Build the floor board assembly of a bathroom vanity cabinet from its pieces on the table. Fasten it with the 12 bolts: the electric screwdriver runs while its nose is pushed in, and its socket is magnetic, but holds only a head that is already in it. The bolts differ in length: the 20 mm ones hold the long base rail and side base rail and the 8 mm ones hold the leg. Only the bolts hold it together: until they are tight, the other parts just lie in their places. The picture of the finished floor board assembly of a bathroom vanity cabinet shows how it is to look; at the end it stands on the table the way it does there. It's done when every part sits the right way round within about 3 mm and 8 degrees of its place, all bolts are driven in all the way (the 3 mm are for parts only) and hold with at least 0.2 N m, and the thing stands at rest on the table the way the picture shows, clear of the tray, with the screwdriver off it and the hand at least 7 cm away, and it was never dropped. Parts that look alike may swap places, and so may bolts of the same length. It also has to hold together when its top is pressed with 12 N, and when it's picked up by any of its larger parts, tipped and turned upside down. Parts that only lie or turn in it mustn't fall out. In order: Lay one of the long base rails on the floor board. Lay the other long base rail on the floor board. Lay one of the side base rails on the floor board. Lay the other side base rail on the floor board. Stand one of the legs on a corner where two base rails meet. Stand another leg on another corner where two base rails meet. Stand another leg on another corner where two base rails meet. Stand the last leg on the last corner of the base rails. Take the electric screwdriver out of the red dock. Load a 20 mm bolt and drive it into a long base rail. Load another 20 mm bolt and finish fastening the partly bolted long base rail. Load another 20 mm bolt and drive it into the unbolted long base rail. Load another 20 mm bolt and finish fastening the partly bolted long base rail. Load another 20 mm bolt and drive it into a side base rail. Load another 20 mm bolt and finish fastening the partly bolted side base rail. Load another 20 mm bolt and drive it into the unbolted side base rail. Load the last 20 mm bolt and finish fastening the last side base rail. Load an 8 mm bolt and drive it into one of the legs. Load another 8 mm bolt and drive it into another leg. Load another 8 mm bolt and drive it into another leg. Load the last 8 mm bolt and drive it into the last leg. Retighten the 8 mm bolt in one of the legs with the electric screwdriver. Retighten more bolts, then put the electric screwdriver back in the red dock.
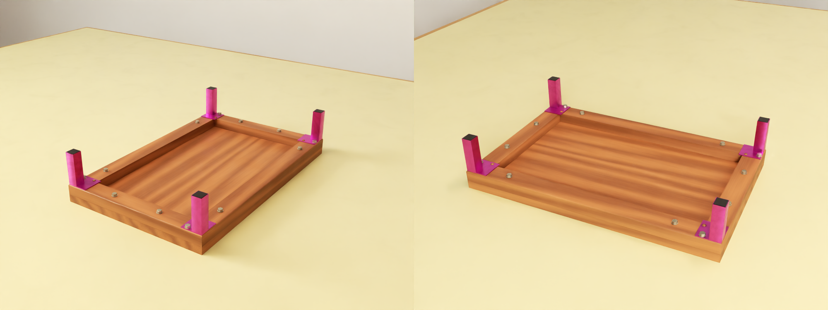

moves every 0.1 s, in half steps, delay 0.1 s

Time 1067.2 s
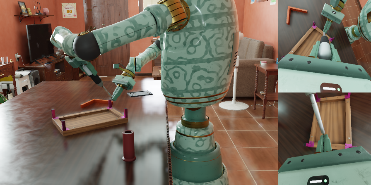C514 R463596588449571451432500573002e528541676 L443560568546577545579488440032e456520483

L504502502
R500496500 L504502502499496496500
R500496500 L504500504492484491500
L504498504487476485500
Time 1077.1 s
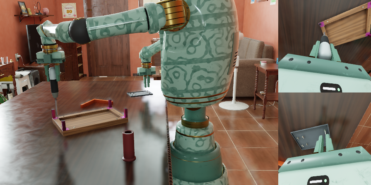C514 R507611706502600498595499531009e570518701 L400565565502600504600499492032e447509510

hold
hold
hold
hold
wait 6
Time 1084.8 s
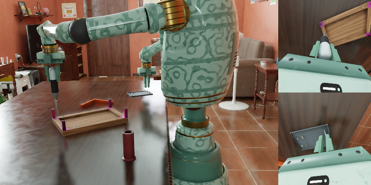C514 R507611706502600498595499531009e570519701 L400565565502600504600499492032e447509510

hold
hold
hold
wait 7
L501498499
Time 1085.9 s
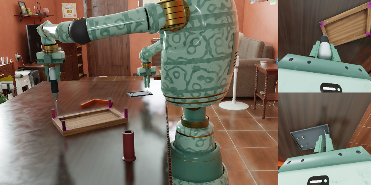C514 R507611706502600498595499531009e570519701 L400565565502600504600499492032e447509510

L500502494
L499506493
L499506496
L500506497
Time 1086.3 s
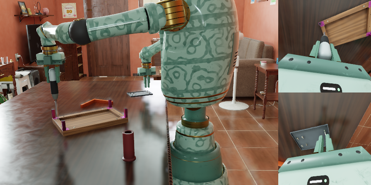C514 R507611706502600498595499531009e570519701 L400567564502600504600499492032e447510509

L501504499
L501502499
L501504499
hold
hold
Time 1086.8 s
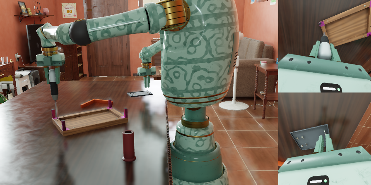C514 R507611706502600498595499531009e570519701 L400568564501600504600499492032e447511509

hold
hold
L501504499
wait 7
L501502499
L501498499
L501496499
L501498499
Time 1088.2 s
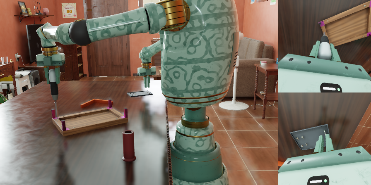C514 R507611706502600498595499531009e570519701 L400568564502600504600499492032e447511509

L501498499
L500498500
L499498499
hold
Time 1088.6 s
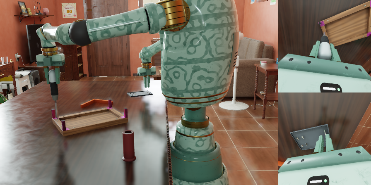C514 R507611706502600498595499531009e570519701 L400568564502600504600499492032e447511509

L503496497
L506496497
L506498500
L503498503
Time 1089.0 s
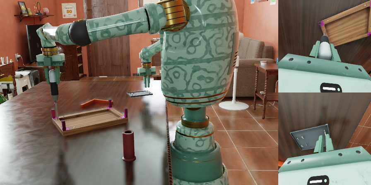C514 R507611706502600498595499531009e570519701 L400568563501600504600499492032e448511508

L500498503
L499498501
L500498497
hold
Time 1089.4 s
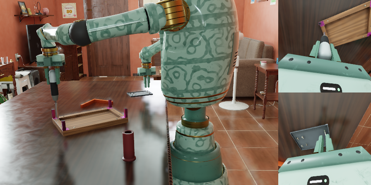C514 R507611706502600498595499531009e570519701 L400568564502600504600499492032e447511509

L501498499
hold
hold
hold
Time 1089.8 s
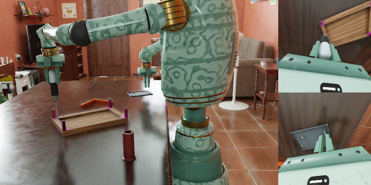C514 R507611706502600498595499531009e570519701 L400568564502600504600499492032e448511509

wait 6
L501498499
L501504499
L501508499
L500510500
L500510500
